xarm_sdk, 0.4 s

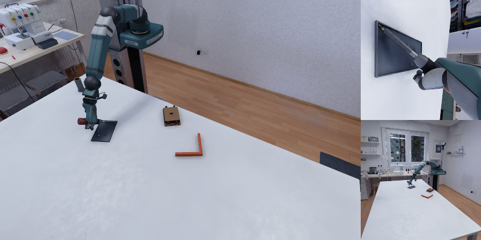R 212 -728 34, -42 -39 -82, 81 -56 -15, 0, tips 35 64 103, 20 39 66, 6 39 64. Base. Camera 942 -1101 780, -31 63 -71, 89 46 2
arm.set_servo_cartesian([212.1, -727.7, 33.5, -169.5, 33.5, 61.1])
arm.set_gripper_position(0)
arm.move_thumb(34.8, 64.5, 102.6)
arm.move_index(20.1, 38.8, 65.7)
arm.move_middle(5.5, 39.0, 64.4)
base.move(0.0, 0.0, 0.0)

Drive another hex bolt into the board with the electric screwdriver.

arm.set_servo_cartesian([214.3, -724.2, 31.2, -169.7, 33.3, 61.0])
arm.move_thumb(34.2, 65.6, 102.0)
arm.move_index(22.0, 47.9, 57.0)
arm.move_middle(5.9, 47.3, 57.4)
base.move(0.2, 0.0, 0.0)
